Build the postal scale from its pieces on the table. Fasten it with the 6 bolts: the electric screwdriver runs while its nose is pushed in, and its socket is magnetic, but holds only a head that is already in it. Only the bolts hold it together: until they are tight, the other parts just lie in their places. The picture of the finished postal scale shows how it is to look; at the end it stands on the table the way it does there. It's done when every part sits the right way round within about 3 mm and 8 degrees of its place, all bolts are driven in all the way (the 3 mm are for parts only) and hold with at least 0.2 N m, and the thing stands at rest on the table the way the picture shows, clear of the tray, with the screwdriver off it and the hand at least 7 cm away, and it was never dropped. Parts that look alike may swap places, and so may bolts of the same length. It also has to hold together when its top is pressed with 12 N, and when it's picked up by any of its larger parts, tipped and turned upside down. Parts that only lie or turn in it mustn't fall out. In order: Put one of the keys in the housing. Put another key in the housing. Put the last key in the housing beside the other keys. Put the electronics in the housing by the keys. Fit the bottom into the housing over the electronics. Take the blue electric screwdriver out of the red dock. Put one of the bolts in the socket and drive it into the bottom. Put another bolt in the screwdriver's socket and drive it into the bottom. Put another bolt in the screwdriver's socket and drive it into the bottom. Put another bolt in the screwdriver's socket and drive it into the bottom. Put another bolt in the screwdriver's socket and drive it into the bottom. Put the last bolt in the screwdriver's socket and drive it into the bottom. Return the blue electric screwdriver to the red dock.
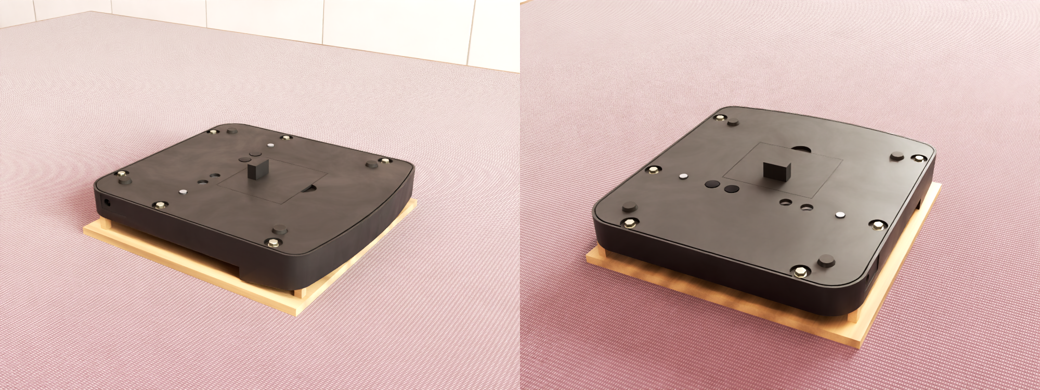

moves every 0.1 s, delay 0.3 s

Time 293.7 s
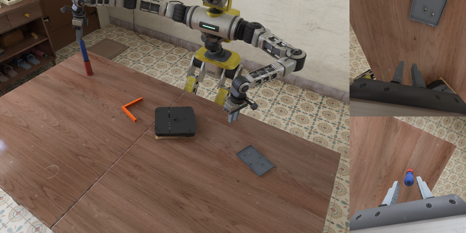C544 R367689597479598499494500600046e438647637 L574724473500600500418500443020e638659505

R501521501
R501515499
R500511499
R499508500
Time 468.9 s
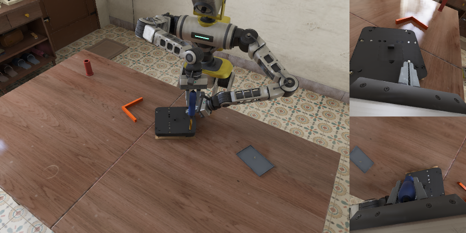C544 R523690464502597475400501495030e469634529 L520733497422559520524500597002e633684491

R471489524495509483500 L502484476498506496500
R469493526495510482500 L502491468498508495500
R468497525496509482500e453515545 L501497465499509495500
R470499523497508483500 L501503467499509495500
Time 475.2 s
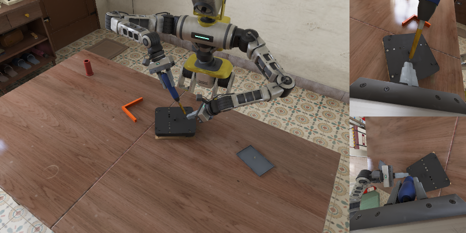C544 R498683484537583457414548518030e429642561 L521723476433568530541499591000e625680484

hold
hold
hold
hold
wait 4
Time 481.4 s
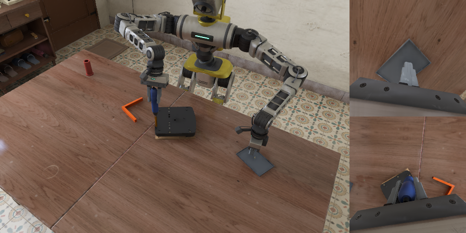C544 R480692469494597475404501527030e444637543 L592739435500600501539499592000e637670489

R501504500
R501505500
R500505500
R499503501500500500500
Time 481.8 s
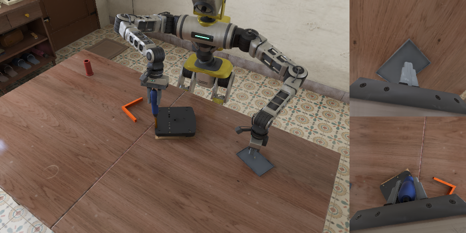C544 R480694469494597475404501527030e444638543 L592739435500600501539499592000e637670489

R499503501
R499504500
hold
R500504500
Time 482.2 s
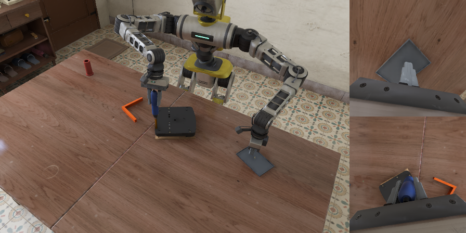C544 R480695469494597475404501527030e444639543 L592739435500600501539499592000e637670489

hold
hold
hold
hold
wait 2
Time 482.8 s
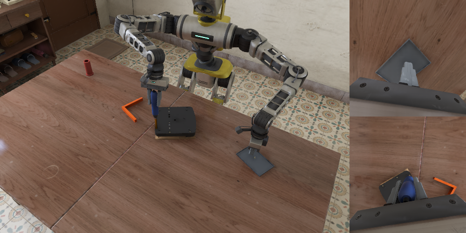C544 R480696469494597475404501527030e444639542 L592739435500600501539499592000e637670489

hold
hold
hold
hold
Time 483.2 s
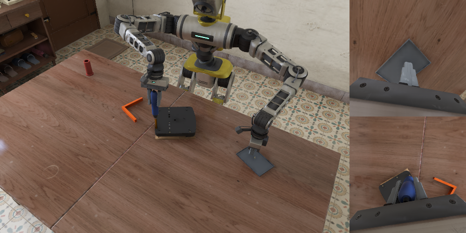C544 R480696469494597475404501527030e444639542 L592739435500600501539499592000e637670489

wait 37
L500504499
L500509499
L502511499
L504508498
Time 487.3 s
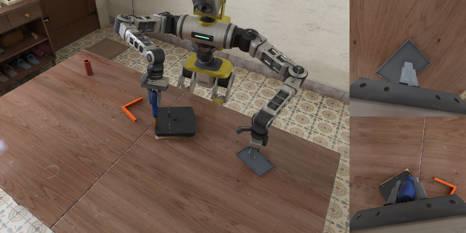C544 R480696469494597475404501527030e444639542 L592740435500600501539499592000e637670489

L504504497
L504501498
L505500498
L506500498
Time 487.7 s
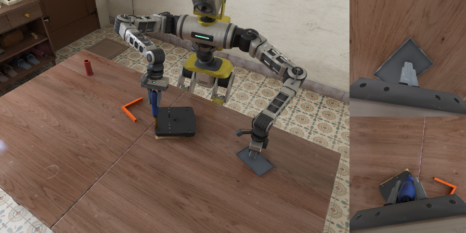C544 R480696469494597475404501527030e444639542 L593743434500600501539499592000e636671489

L505501498
L505501498
L506498498
L507493497500500500514
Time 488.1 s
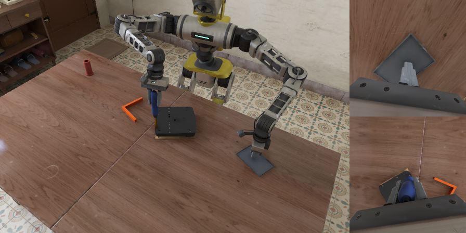C544 R480696469494597475404501527030e444639542 L595743433500600501539499592000e637671489

L508491496500500500510
L511492494
L509495495
L504498498
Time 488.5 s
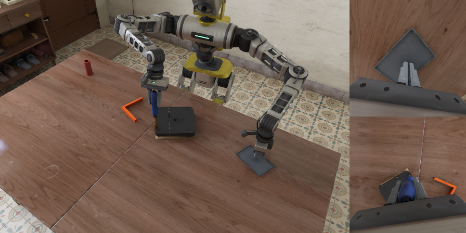C544 R480696469494597475404501527030e444639542 L598741432500600501539499592010e638670490

hold
L500500499
hold
hold
hold
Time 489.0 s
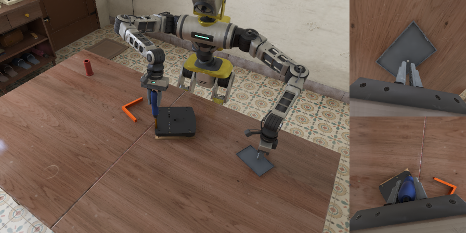C544 R480696469494597475404501527030e444639542 L601740431500600501539499592010e639670490

hold
hold
hold
hold
hold
L500500500
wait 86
L500500500500499500500
L499502500499493497500
L497503501499486493500
L494505501498481490500
L494506501497478489500
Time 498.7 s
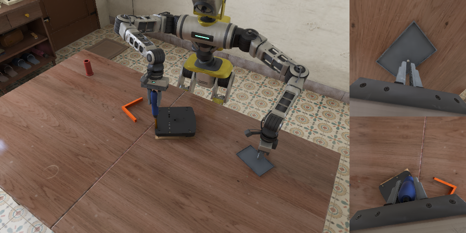C544 R480696469494597475404501527030e444639542 L601740431503600500532499595010e638670490

L496506501497483492500
L498506500499492496500
L499506500500497498500
L499506499500499500490
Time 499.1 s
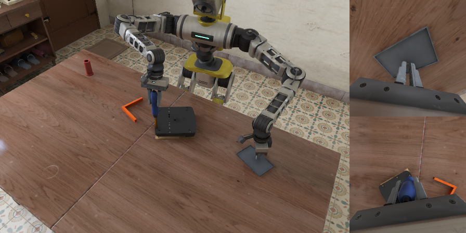C544 R480696469494597475404501527030e444639542 L599742431517599499506500600010e634671487

L500504499
hold
hold
hold
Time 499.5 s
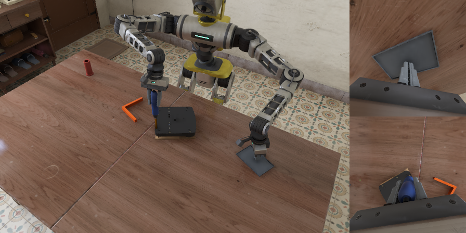C544 R480696469494597475404501527030e444639542 L598744431517599499505500600002e632672486

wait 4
L500501501500500501500
L500500501500500504500
L500498501501501509500
L499496500501501514500
L498496499501500517500
L497497499501500518500
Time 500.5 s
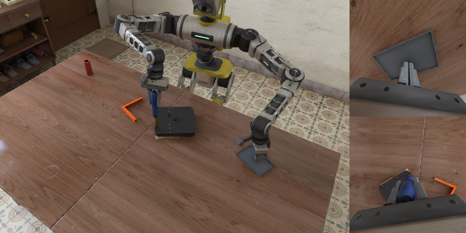C544 R480696469494597475404501527030e444639542 L598743431508600500505500600002e635672488

L497498500501500518500
L497499501501500519500
L497499501501500519500
L497499500501500518500
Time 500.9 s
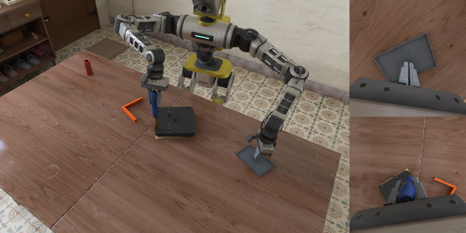C544 R480696469494597475404501527030e444639542 L597742431484599501505500600002e641672492

L497499500501500518500
L497500500501500518500
L498500500501500518500
L499500499501500518500
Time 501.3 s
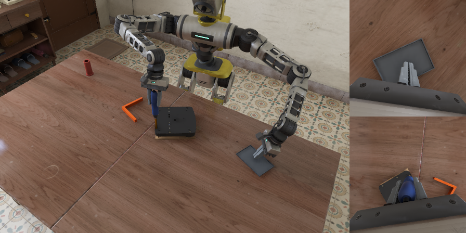C544 R480696469494597475404501527030e444639542 L596741432454589503505500600002e644674496

L499501500501500517500e499506501
L499502500501500515500
L500502500501500511500
L500503501501500508500
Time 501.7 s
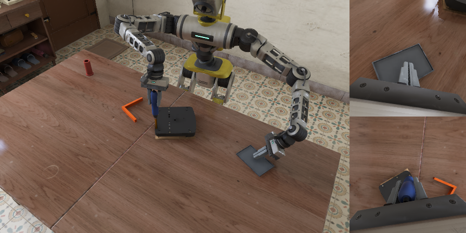C544 R480696469494597475404501527030e444639542 L595741432433574503505500600002e645677497

L499502500
L500502500500500501500
hold
L500501500500500500514
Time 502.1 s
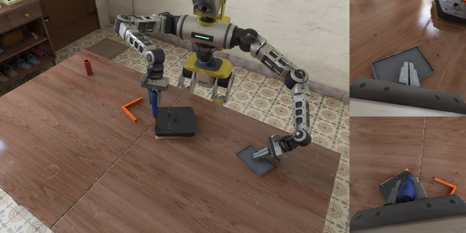C544 R480696469494597475404501527030e444639542 L595742432426567504505500600002e643680496

L500500500500500500508
hold
hold
hold
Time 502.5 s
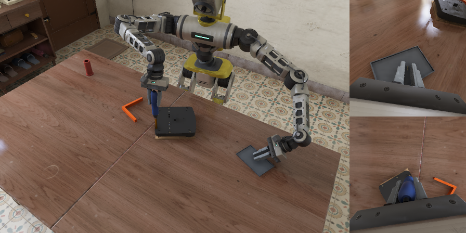C544 R480696469494597475404501527030e444639542 L595742432426567504505500600016e643680497

L500501499500500500504
hold
L499500500
hold
